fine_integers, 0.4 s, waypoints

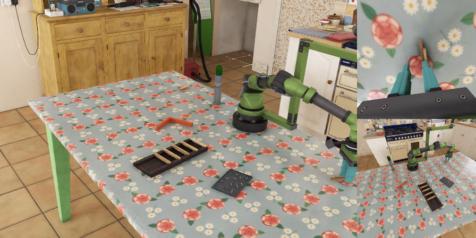R 46 549 27, 0 0 -100, -53 -85 0, 27. Camera 1245 1129 814, -53 -73 -43, -82 58 2
4558,54927,2678,-30178,8690,-13,2700

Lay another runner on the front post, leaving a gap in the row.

2886,52180,2611,-30193,8702,-34,2717
